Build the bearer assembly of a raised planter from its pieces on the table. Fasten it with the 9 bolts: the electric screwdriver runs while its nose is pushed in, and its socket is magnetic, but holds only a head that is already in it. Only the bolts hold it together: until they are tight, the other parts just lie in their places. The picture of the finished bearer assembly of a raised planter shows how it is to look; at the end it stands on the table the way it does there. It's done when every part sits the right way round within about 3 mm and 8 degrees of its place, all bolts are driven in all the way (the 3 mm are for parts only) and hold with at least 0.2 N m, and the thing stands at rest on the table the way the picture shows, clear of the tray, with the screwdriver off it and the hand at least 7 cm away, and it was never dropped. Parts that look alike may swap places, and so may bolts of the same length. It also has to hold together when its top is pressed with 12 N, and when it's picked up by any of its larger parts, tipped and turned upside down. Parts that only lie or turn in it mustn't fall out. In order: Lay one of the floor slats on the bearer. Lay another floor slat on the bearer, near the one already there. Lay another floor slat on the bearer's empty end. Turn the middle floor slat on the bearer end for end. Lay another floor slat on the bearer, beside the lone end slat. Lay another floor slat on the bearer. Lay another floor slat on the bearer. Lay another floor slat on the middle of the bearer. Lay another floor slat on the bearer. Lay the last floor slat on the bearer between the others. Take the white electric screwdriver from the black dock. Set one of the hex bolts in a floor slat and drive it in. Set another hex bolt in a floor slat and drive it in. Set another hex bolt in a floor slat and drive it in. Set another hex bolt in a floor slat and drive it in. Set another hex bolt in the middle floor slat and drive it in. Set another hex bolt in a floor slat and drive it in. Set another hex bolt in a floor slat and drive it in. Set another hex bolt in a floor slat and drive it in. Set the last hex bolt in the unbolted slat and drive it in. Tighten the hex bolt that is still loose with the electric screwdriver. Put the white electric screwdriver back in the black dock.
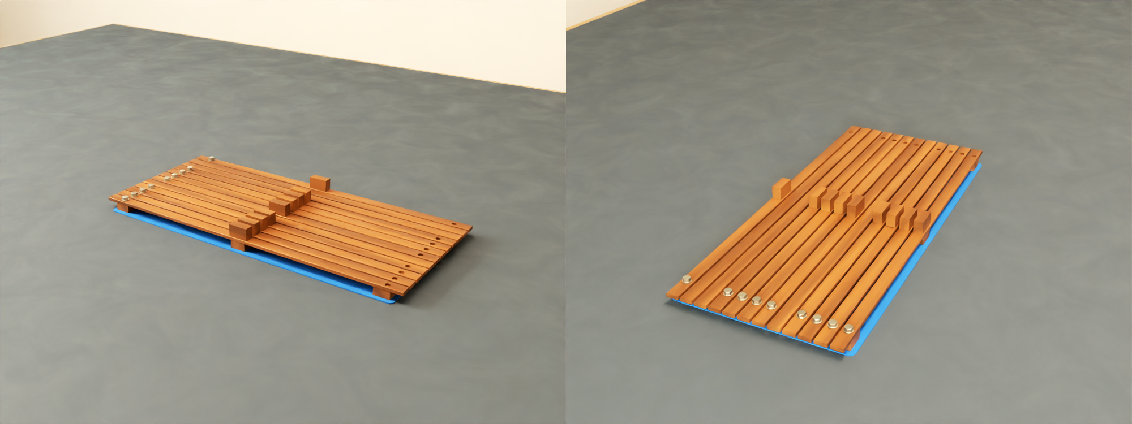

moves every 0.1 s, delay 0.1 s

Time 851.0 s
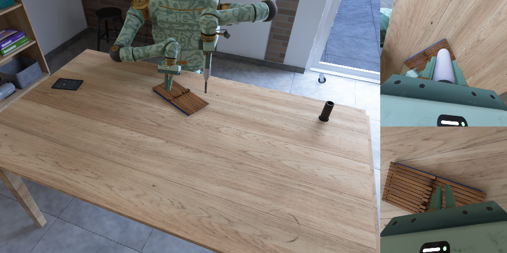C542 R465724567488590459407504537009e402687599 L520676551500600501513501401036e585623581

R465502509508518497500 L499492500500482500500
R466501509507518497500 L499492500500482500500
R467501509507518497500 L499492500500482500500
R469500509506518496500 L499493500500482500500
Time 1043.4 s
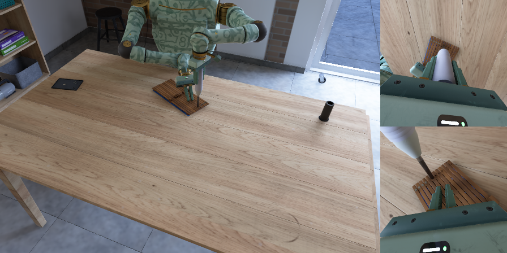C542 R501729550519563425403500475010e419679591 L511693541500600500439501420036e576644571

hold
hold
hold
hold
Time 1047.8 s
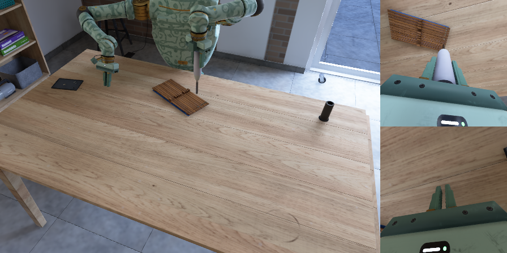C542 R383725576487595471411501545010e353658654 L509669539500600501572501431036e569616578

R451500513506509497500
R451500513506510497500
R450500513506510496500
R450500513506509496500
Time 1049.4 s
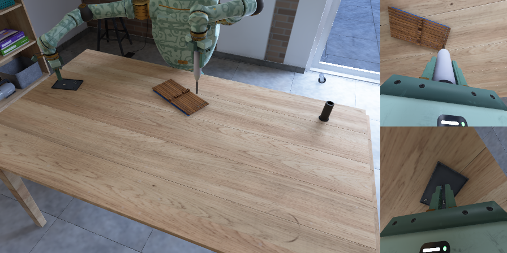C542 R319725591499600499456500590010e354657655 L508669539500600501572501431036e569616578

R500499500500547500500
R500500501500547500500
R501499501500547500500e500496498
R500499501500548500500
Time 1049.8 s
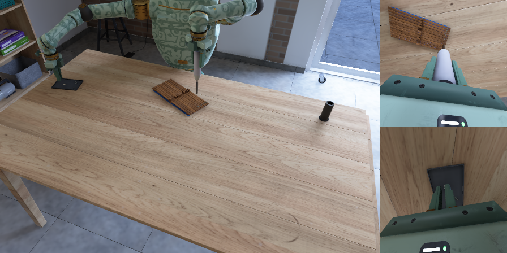C542 R319725591499600500523500597010e354656654 L508669539500600501572501431036e569616578

R500499501500548500500
R500501501501547500500
R500500500501547500500
R501499501500548500500
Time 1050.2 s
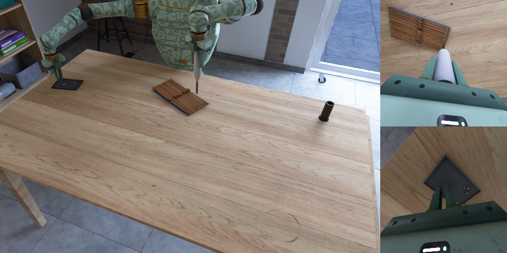C542 R319725591499600501586500552010e354656653 L508669539500600501572501431036e569616578

R501499501500548500500
R500499501500547500500
R500499500500547500500
R501499501500548500500e499496500
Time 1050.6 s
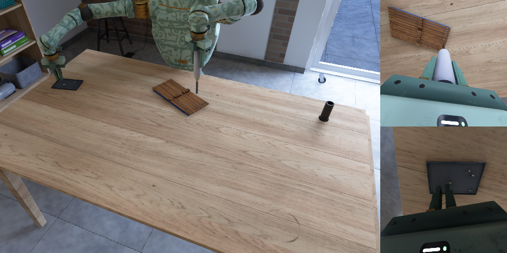C542 R319725592500600501599501484010e354656653 L508669539500600501572501431036e569616578

R501499501500548500500
R500499501499547500500
R500499501500547500500
R500499502500548500500
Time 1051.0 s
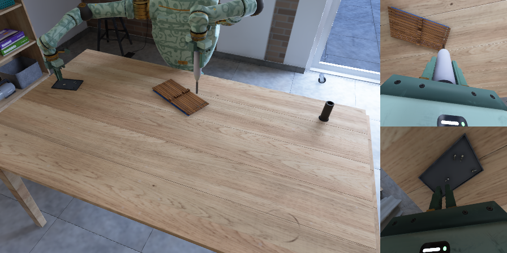C542 R319725592500600500571500430010e354655653 L508669539500600501572501431036e569616578

R501499500500548500500
R500499500500545500500
R500499501500535500500
R500500501500524500500e500496500
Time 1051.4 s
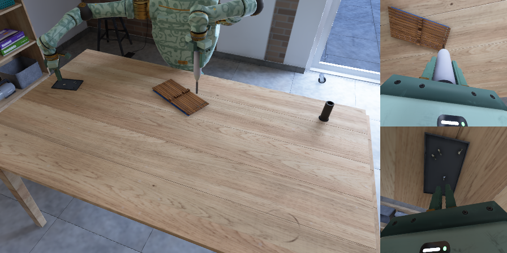C542 R319725591500600501512501401010e354655653 L508669539500600501572501431036e569616578

R500503501500512500500
R500505500
R501506500
R501505501499500500500
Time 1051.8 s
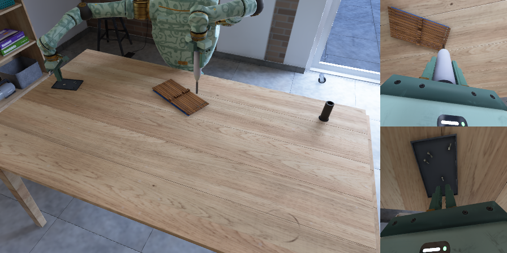C542 R319727592500600501496501400010e354654652 L508669539500600501572501431036e569617578

hold
R500500501
hold
hold
hold
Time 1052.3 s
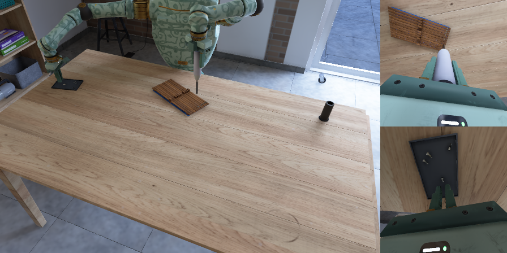C542 R320728592500600500496500400010e354655653 L508669539500600501572501431036e569617578

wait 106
R500500500
R500502500
R501504501
R501504501500499500500
R501504500
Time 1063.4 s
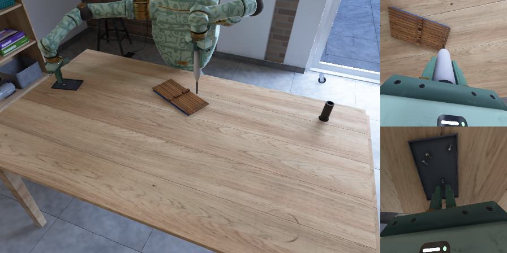C542 R320730592500600500496500400010e354655652 L508669539500600501572501431036e569617578

R501505500
R501505501500499500500
R501504501
R502504500
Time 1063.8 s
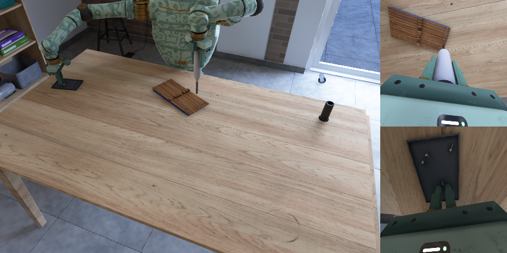C542 R320732591501600500497500400010e354656652 L508669539500600501572501431036e569617578

R502504500
R501504501500499501500
R500503501
R500502501500500500500
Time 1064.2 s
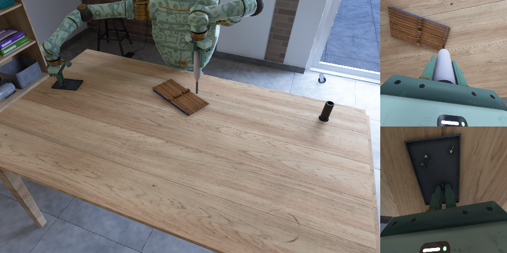C542 R321734591500600500498500400010e354656651 L508669539500600501572501431036e569617578

hold
R500500501
R500501501
hold
R500499501
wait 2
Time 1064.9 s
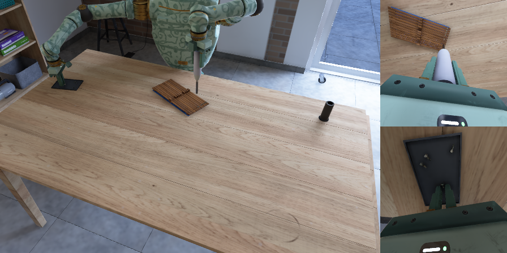C542 R321734591500600500498500400010e354656651 L508669539500600501572501431036e569617578

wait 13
R500499500500500500490
hold
hold
hold
R501497501
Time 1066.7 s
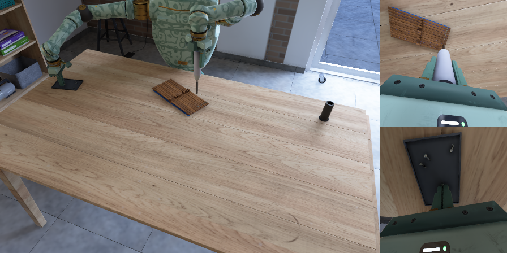C542 R320734591500600500498500400002e354656651 L508669539500600501572501431036e569617578

R501489501
R502482500500498500500
R509481499501493498500
R516484497502489497500
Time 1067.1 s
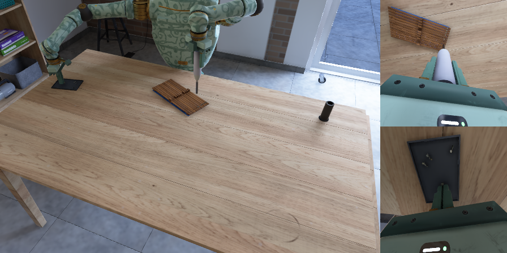C542 R321729591500600500500500400002e354655653 L508669539500600501572501431036e569617578

R522491496503485496500
R524497496503483495500
R525500496503482495500
R525500495503482495500
